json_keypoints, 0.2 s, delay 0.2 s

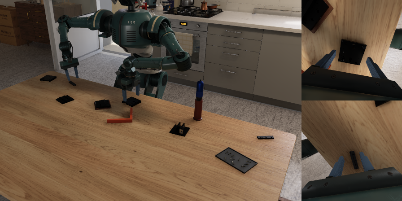R 289 -306 818, -1 16 -99, 93 -37 -7, 48. L 296 170 803, 0 0 -100, -98 17 0, 94. Base. Camera 1557 1081 1551, -76 -47 -45, -52 85 0
{"right": {"points": [290.3, -325.5, 936.1, 257.9, -293.3, 820.1, 320.9, -318.3, 815.4]}, "left": {"points": [296.7, 169.0, 922.5, 240.3, 179.5, 802.8, 352.2, 159.7, 802.3]}, "base": [0.0, 0.0, 0.000]}

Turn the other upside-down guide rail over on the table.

{"right": {"points": [277.6, -334.0, 922.6, 244.8, -322.9, 802.8, 308.8, -345.4, 802.4]}, "base": [-0.1, 0.1, 0.000]}
